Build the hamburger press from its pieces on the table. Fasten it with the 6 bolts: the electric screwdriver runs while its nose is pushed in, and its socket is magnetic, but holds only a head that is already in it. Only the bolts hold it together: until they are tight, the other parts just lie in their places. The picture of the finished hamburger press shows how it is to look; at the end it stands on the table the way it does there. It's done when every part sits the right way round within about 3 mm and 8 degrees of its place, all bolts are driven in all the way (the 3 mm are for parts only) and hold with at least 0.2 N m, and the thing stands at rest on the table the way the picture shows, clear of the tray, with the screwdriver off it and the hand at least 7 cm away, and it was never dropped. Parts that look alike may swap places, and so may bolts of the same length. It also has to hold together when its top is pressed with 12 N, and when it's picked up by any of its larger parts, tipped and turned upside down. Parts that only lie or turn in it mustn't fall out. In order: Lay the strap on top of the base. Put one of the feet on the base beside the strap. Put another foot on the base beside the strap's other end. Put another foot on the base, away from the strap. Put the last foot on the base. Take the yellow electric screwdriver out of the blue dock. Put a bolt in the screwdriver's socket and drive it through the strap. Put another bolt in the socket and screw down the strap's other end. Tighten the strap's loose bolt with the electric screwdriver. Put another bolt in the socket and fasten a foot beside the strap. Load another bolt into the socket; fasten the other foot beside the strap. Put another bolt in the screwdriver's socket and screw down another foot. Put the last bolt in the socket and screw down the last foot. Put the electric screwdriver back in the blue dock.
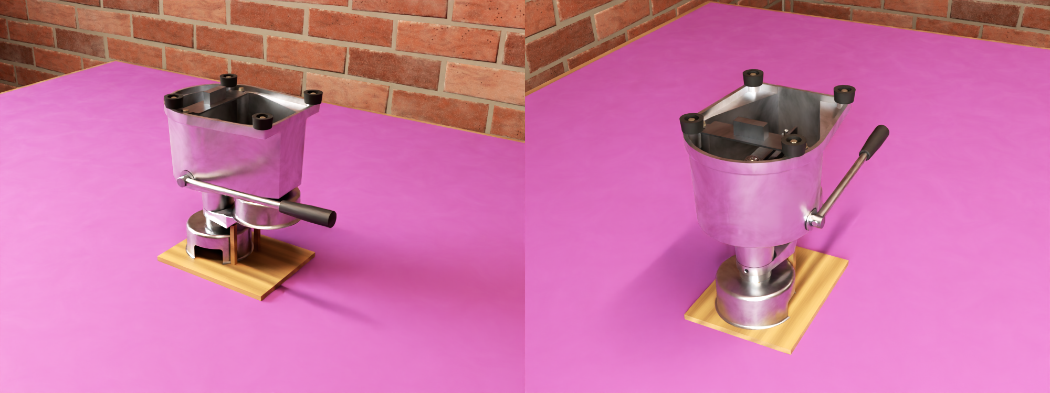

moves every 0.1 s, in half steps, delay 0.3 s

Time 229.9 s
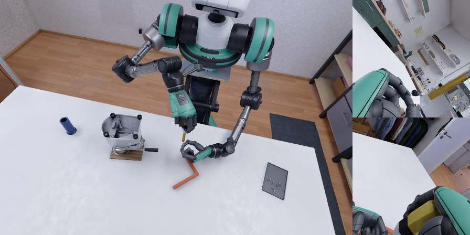C553 R518642351504599487543487411026t515523624i524565625m506564625r490543556l478542551e451643426 L516681352413481545546503589000t517459606i519447607m507455563r489457556l478458551e612684424

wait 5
R502502501
R502510501
R501518503
R500520504
R499522502
R499520502
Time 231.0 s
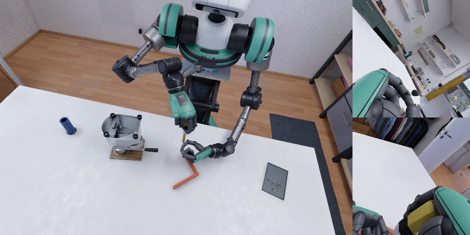C553 R518644351504599487543487411026t515523624i524565625m506564625r490543556l478542551e451644426 L516681352413481545546503589000t517459606i519447607m507455563r489457556l478458551e612684424

R498514499
hold
hold
R499496502i497484495
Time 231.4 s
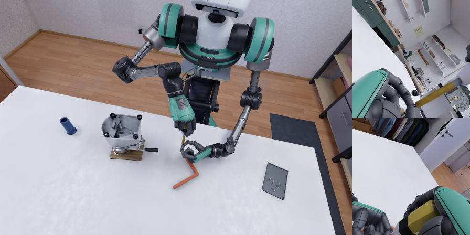C553 R518649351504599487543487411026t515523624i524565625m506564625r490543556l478542551e451646428 L516681352413481546546503589000t517459606i519447607m507455563r489457556l478458551e612684424

hold
hold
Rt502528491
R502496501
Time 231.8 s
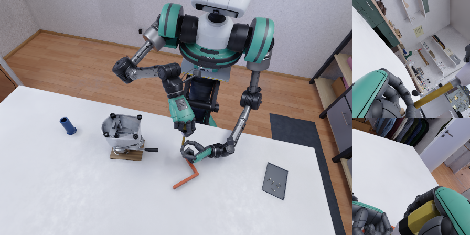C553 R518649351504599487543487411026t515523624i523565625m506564625r490543556l478542551e451646429 L516681352413481545546503589000t517459606i519447607m507455563r489457556l478458551e612684424

R502494501
R502492501
hold
hold
Rt501528491
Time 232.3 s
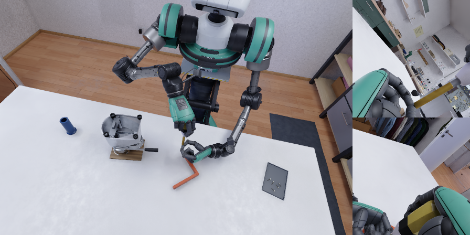C553 R518649351504599487543487411026t516523624i523565625m506564625r490543556l478542551e451646428 L516681352413481546546503589000t518459606i519447607m507455563r489457556l478458551e612684424

hold
hold
hold
hold
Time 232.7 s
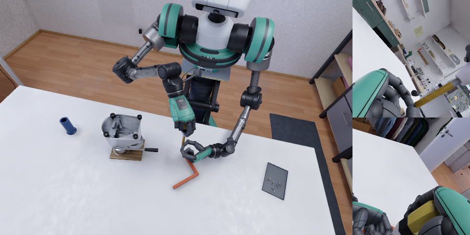C553 R518649351504599487543487411026t515523624i523565626m506564625r490543556l478542551e451646428 L516681352413481546546503589000t518459606i519447607m507455563r489457556l478458551e612684424

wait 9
Ri499484495
hold
hold
Ri497484494
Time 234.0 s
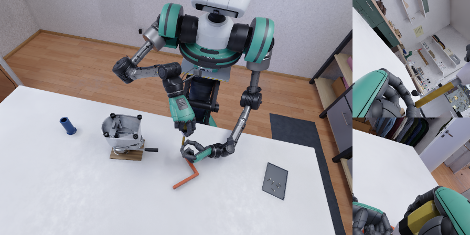C553 R518649351504599487543487411026t515524624i523565625m506565625r490543556l478542551e451646428 L516681352413481546546503589000t518459606i519447607m507455563r489457556l478458551e612684424

hold
hold
hold
Ri498485495
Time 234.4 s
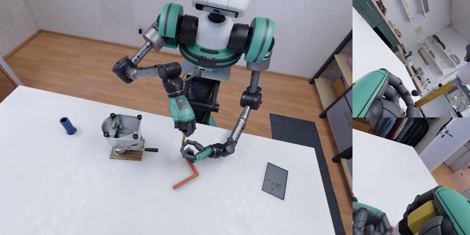C553 R518649351504599487543487411026t514524624i524565626m506565625r490543556l478542551e451646428 L516681352413481546546503589000t518459606i519447607m507455563r489457556l478458551e612684424

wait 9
Lt500497499i501504498
Lt500499500i500501500
Rt503528491 Lt500501500i500499500
R499496502 Lt500502500i500498500
Lt500503500i500498500
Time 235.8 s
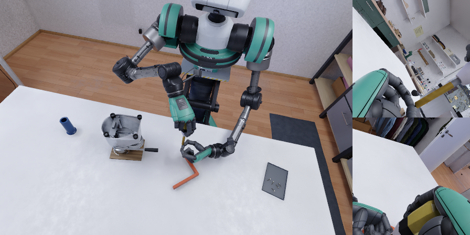C553 R518649351504599487543487411026t514523624i524565625m506565625r490543556l478542551e451646428 L516681352413481545546503589000t518459606i519447608m507455563r489457556l478458551e612684424

Lt500502500i500498500m500500501r500500501
Lm500501505r500500503l500500503
Lt500501500i500499500m500502507r500500504l500501504
Lt499503500i499497500m500502508r500501504l501502506
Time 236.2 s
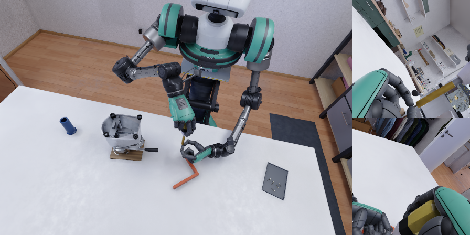C553 R518648351504599487543487411026t514524624i524565625m506565625r490543556l478542551e451646428 L517681352413481545546503589000t518462606i519445608m507455563r489457556l478458551e612684424

Lm500500506r500501503l501502503
Lt500502500r501503504l500501502
Lr500502504l500500502
R500494500 Lm500500502r500501503
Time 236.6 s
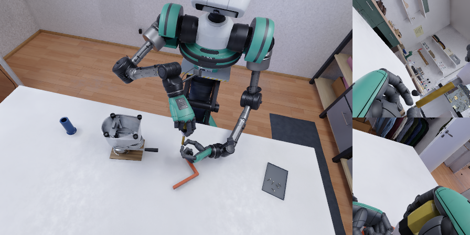C553 R518648351504599487543487411026t514524624i524565625m506565625r490543556l478542551e451646428 L516681352413481545546503589000t518464606i519442608m507457571r490458561l478460556e612684424

R500486500 Lr500500502
R502472501 Ll500500501
R500452500
R491436501 L503500499l501501501
